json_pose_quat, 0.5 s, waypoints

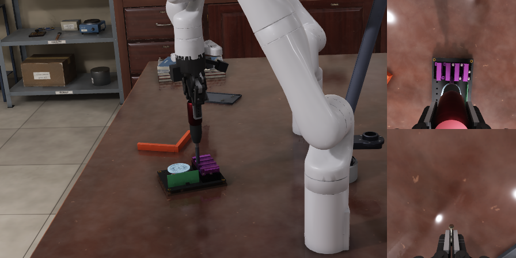R 397 -505 831, -20 11 -97, 25 -95 -16, 2. L 368 5 968, -1 -2 -100, -40 92 -1, 38. Camera 175 1571 1524, 12 -92 -36, -99 -10 -7
{"right": {"position": [0.397, -0.505, 0.831], "rotation": [0.070, -0.984, -0.135, 0.092], "gripper": 0.002}, "left": {"position": [0.368, 0.005, 0.968], "rotation": [0.008, 0.202, -0.979, 0.007], "gripper": 0.038}}

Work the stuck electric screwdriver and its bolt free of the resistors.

{"right": {"position": [0.388, -0.622, 0.824], "rotation": [0.019, -0.997, 0.068, 0.036], "gripper": 0.000}, "left": {"rotation": [0.011, 0.202, -0.979, 0.006], "gripper": 0.028}}
